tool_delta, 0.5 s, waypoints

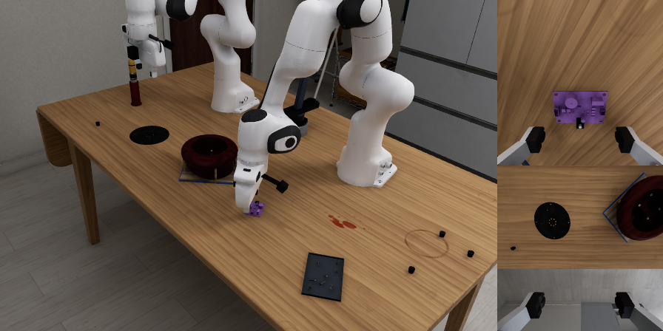R -325 543 1453, -1 100 0, 66 0 -75, 80. L 30 823 1122, 0 100 0, -28 0 -96, 80. Camera 859, 1 53 85, 100 -3 0

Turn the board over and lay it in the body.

R500500500 L500499524500500500500
